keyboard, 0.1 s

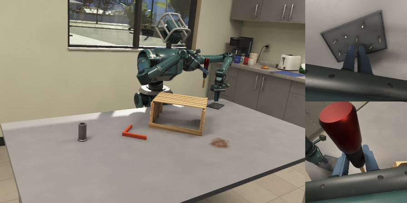R 392 290 1833, 86 50 -8, -10 0 -100, 29. L 544 536 2047, 0 100 0, -90 0 -43, 8. Base. Camera 589, 2 28 96, 100 -8 0

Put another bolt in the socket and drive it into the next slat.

R> x29
